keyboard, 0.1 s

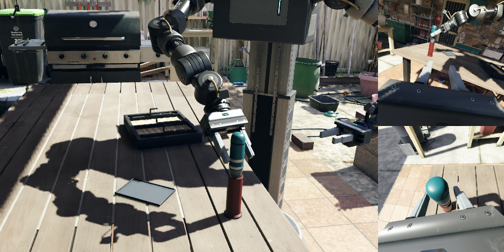R 127 374 822, 34 64 -69, -89 -1 -45, 60. L 444 413 1053, -90 2 -44, -44 -1 90, 40. Base. Camera 543, 1 34 94, 100 -2 0

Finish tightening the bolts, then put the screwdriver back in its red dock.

R> z10
